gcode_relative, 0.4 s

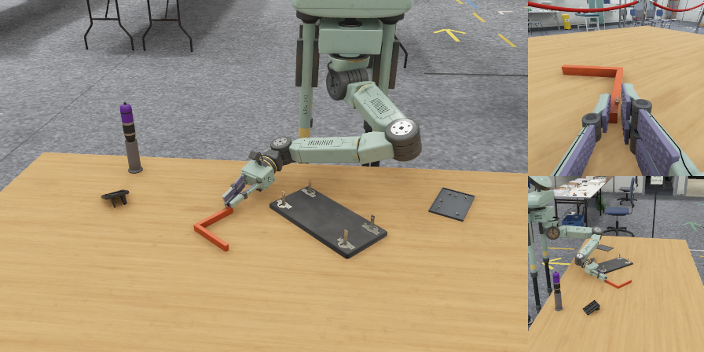R 679 -330 36, 80 -54 -26, -56 -83 0, 13. Base. Camera 1841 -113 788, -86 -9 -50, -10 99 -1

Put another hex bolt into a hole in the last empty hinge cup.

G91 G1 X5.8 Y-5.0 Z-2.7 A0.0 B0.0 C-0.6 S12.8
